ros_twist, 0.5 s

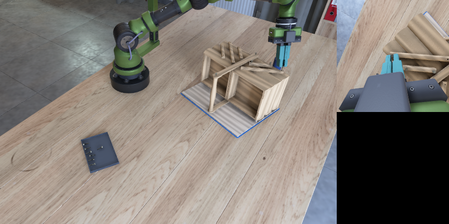R 551 202 961, 26 -27 -93, -77 -64 -3, 6. Camera 708 -728 1533, -41 59 -69, 82 57 1

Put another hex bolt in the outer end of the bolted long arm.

twist: {linear: {x: -0.002, y: 0.003, z: -0.005}, angular: {x: -0.13, y: -0.11, z: -0.11}}
gripper: {position: 0.000}
